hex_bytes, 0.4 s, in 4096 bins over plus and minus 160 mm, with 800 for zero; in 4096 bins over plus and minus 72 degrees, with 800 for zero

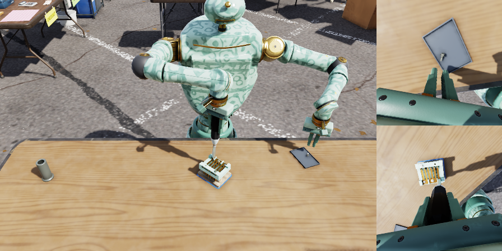R 106 711 862, 0 100 -1, -81 0 58, 33. L 555 876 954, 0 100 0, -92 0 40, 11. Base. Camera 1695, 0 63 78, 100 0 0

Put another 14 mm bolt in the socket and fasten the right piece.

8037FC881800800800FF2800800800800800800E6C800800800
